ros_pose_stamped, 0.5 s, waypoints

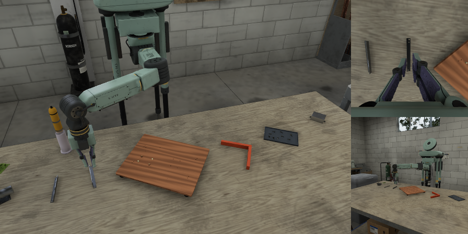R 755 -315 77, -1 0 -100, -10 99 0, 14. Base. Camera 1521 -185 779, -78 22 -58, 28 96 -1
pose: {position: {x: 0.7551, y: -0.3148, z: 0.0765}, orientation: {x: 0.052, y: -0.999, z: -0.001, w: 0.005}}
gripper: {position: 0.0142}
base: {forward: 0.0000, left: 0.0000, turn_left: 0.000}

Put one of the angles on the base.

pose: {position: {x: 0.7622, y: -0.3246, z: 0.0673}, orientation: {x: 0.054, y: -0.999, z: 0.002, w: 0.002}}
